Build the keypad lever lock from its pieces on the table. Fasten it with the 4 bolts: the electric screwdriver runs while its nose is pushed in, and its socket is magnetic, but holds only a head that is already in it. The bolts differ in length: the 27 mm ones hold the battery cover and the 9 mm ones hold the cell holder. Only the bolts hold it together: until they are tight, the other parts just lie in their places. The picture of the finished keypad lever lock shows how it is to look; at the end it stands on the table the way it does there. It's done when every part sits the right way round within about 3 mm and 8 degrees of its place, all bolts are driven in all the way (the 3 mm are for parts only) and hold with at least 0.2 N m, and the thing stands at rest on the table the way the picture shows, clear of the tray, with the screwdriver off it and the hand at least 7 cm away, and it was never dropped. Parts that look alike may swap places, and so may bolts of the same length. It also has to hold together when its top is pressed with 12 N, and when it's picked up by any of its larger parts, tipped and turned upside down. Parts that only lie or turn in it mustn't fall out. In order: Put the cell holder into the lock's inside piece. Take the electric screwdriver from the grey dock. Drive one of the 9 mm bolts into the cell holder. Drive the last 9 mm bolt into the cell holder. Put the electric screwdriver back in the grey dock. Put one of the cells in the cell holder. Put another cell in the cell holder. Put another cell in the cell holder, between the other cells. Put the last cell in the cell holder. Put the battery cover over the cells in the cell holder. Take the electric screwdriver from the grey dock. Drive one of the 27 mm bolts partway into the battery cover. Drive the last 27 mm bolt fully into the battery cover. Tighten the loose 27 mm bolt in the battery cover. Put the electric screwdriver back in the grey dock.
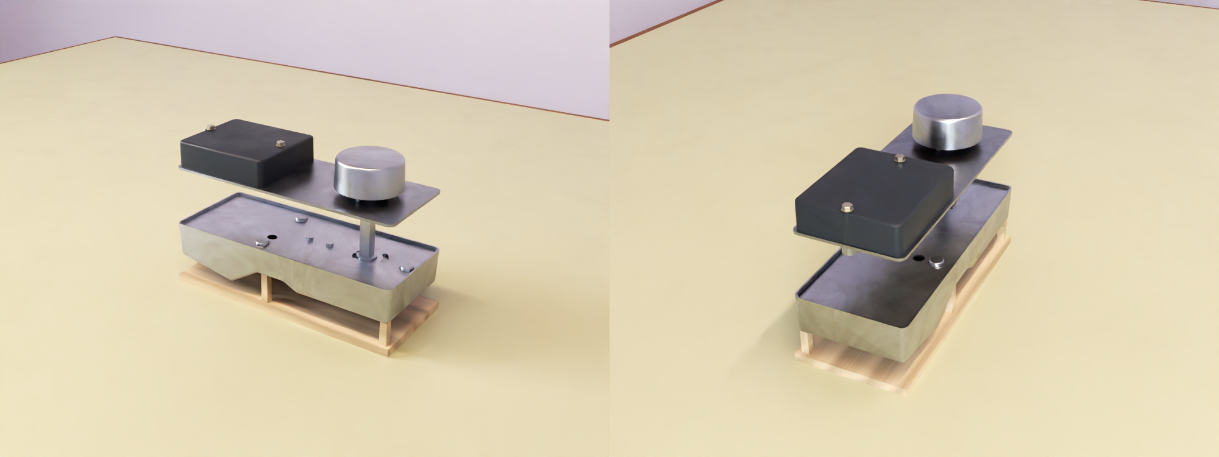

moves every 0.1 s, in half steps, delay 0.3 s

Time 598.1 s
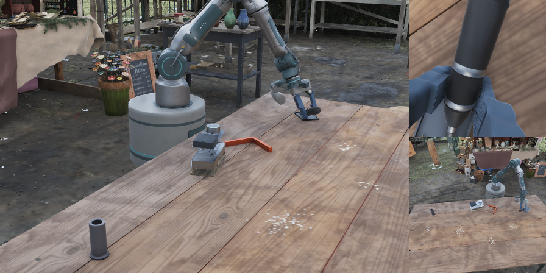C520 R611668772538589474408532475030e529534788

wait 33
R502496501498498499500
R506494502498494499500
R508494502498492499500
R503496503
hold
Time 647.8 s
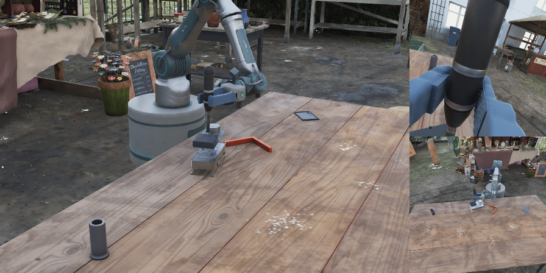C520 R497613651427503431431500573030e507534737

hold
hold
hold
hold
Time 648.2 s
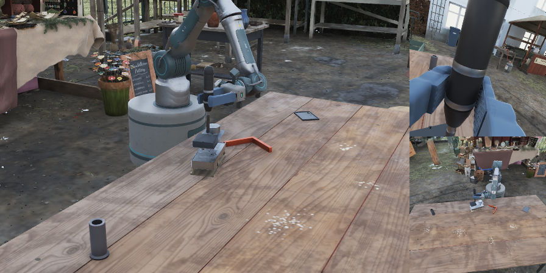C520 R497613651427503431431500573030e507534737

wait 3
R500498503
hold
R499500504
hold
R497498503
R499498501
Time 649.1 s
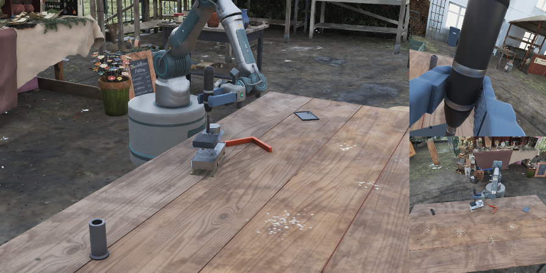C520 R497613651427503431431500573030e507535737

hold
hold
hold
hold
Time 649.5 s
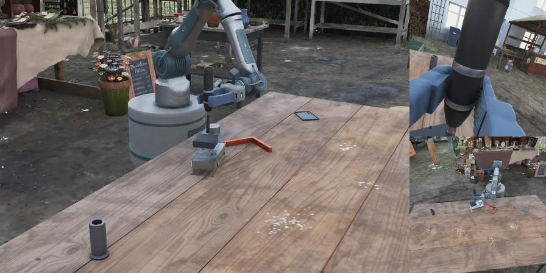C520 R497613651427503431431500573030e507534737

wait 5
R500498503501500501500
hold
hold
hold
hold
